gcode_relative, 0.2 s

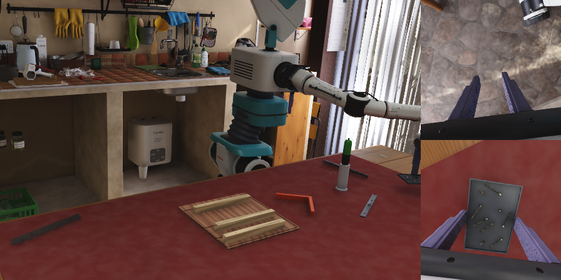R 395 -677 71, -1 0 -100, -40 -92 1, 96. L 409 282 112, 0 1 -100, -98 21 0, 43. Base. Camera -1153 -1804 702, 44 85 -29, 89 -45 5

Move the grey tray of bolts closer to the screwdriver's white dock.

T1 G91 G1 X-11.8 Y-6.4 Z0.4 A0.1 B0.1 C-1.0 S85.7
T2 G91 G1 X4.6 Y-6.2 Z-0.5 A0.0 B0.1 C-1.0 S43.4
M100 (base) -16.1 0.0 -1.5
